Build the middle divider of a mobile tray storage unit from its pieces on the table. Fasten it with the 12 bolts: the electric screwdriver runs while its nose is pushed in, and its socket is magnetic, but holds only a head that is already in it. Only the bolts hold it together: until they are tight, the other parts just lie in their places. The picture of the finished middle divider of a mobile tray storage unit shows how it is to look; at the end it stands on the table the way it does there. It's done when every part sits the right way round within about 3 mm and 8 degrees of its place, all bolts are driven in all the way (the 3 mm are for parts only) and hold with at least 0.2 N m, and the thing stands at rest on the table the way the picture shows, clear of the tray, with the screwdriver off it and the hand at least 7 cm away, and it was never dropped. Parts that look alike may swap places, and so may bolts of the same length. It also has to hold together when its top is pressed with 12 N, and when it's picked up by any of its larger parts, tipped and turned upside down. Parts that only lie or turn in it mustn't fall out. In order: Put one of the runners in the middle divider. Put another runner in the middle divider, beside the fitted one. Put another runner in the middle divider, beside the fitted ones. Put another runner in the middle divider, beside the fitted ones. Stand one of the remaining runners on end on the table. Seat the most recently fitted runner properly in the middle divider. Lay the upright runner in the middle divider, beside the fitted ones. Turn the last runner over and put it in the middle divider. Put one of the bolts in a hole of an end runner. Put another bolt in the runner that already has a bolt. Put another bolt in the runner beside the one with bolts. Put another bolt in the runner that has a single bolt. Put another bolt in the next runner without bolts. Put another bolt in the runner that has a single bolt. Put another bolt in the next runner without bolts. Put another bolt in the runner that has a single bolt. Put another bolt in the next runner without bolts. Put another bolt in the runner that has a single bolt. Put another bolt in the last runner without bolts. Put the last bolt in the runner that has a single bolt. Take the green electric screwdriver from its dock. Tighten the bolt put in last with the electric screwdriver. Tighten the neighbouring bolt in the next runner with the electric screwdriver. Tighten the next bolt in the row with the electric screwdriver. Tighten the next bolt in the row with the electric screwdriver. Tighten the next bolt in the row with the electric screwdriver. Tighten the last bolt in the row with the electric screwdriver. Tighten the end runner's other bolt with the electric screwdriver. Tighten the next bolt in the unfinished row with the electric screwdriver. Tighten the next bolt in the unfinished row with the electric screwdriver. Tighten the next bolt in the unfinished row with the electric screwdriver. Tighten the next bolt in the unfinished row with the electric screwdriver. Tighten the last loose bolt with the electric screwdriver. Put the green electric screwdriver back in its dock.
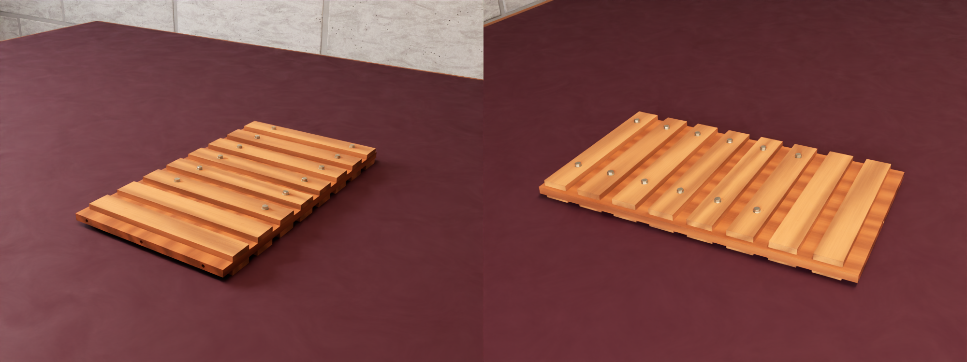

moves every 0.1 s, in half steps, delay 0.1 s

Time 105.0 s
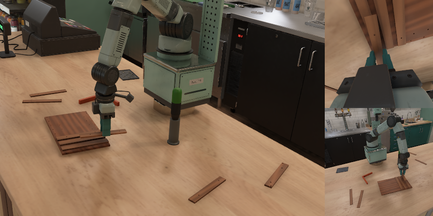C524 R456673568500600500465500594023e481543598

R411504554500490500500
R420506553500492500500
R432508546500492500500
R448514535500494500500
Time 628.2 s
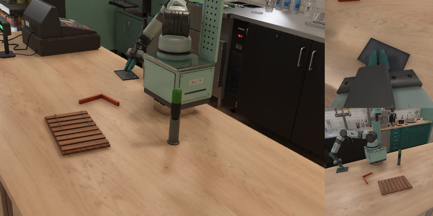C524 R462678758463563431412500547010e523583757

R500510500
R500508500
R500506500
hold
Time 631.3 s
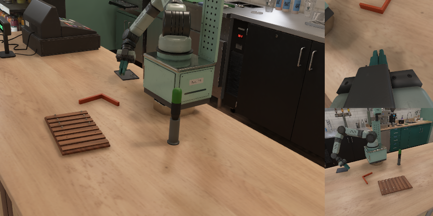C524 R457672726489566426401500515006e513570755

R480496394511482498500
R481496395512484500500
R480498398514484501500
R479500396514484501500
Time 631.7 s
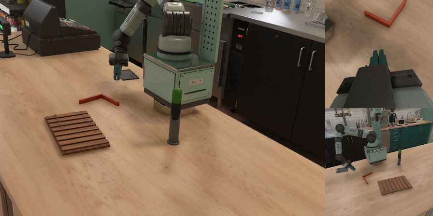C524 R453672704498572430400500502006e502563751

R477502397516486500500
R478502399517488502500
R479502396519488501500
R480504403519488501500
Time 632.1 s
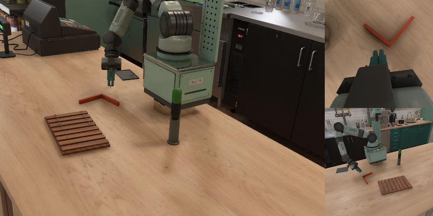C524 R449672683504580440400500492006e484557743

R480504398520488502500
R480502398521488504500
R477500397524488505500
R475502397524488505500
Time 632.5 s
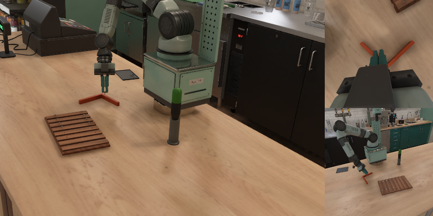C524 R444673662508588453401500484006e463549724

R474502395524488505500
R474500395525490507500
R473500398527490507500
R472500396527490507500
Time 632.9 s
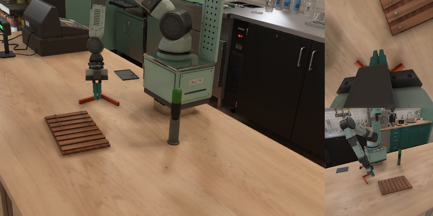C524 R439673641507595469403500476006e447542690

R471502399527488507500
R475502401528490509500
R476500398531490510500
R477500397531490510500
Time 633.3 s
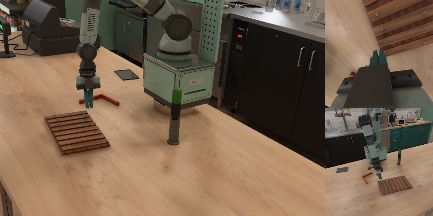C524 R434673621504599489405500469006e448537649

R476500396532488511500e579524322
R475502401531490514500
R473500398531490514500
R472498400534490515500
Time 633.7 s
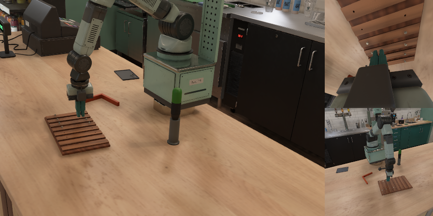C524 R428673600496599511407500463006e462541614

R473498402532490516500
R476500407532490516500
R477506421527492514500
R481508439520494511500
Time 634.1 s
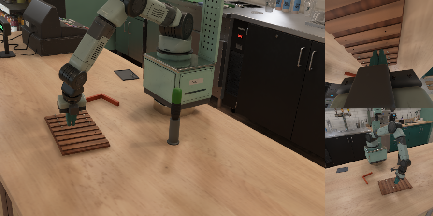C524 R423673580485593533410500457006e476555593

R485510462513498506500
R492510482506498503500
R496506493
hold
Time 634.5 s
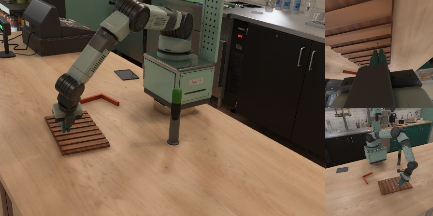C524 R421675573480590540411500455006e479566587

hold
R500500500
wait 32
R499502503
R498504504
R495508507
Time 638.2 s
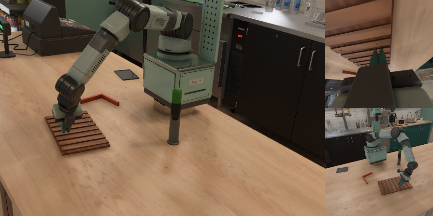C524 R420675573480590540411500455006e479567587

R496512509
R496514509
R498514508
R499512505
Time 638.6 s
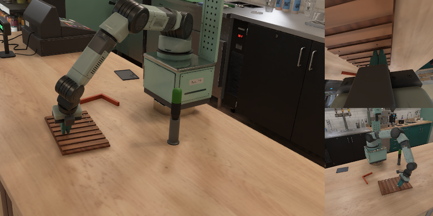C524 R420677575480590540411500455006e478568587

R499508503
R500506500
hold
R500502500
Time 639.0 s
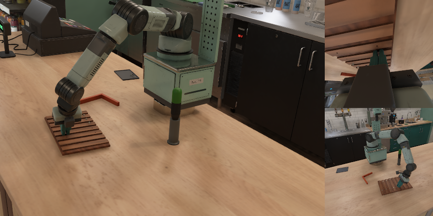C524 R419679576480590540411500455006e478569587

hold
hold
hold
hold
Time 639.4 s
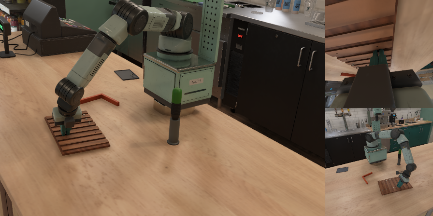C524 R419679576480590540411500455006e478569587

hold
hold
hold
hold
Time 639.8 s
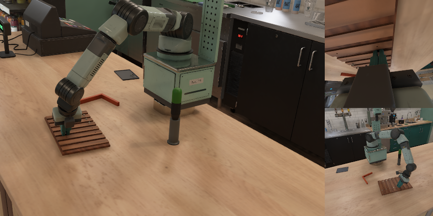C524 R419679576480590540411500455006e478569587

R500502500
R500502500500500500515
R500502500500500500505
hold
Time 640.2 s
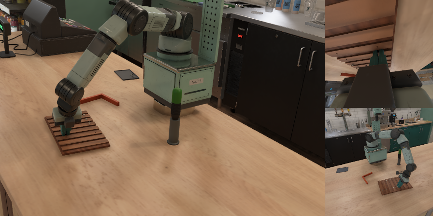C524 R419680576480590540411500455010e478569587

hold
hold
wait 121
R500494500
R500488500
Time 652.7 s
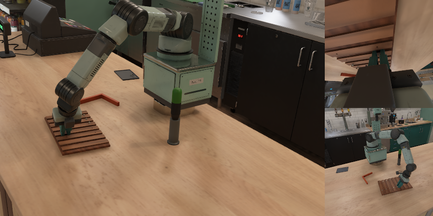C524 R419680576480590540411500455011e477570587

R501478506497502499500
R501470518494502497500
R502464531486502492500
R505464544480502489500
